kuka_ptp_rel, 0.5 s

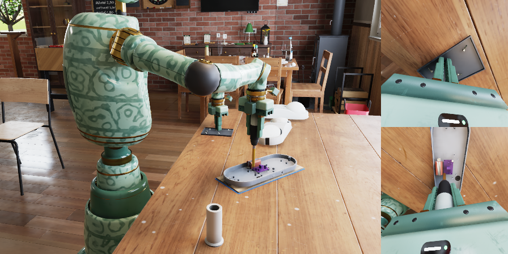R joints 72 64 -74 105 111 -104 42, 456 -352 158, 1 0 -100, 49 -87 0, 30. L joints 70 24 -90 77 91 -87 95, 509 126 15, 3 0 -100, 21 -98 0, 6. Torso joints 332. Base. Camera -52 -1305 542, 26 91 -32, 96 -29 -2

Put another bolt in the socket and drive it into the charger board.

R: PTP_REL {A1 -0.25, A2 -0.05, A3 -0.02, A4 -0.02, A5 -0.32, A6 0.29, A7 -0.09}
R: GRIP(0.0)
L: GRIP(8.2)
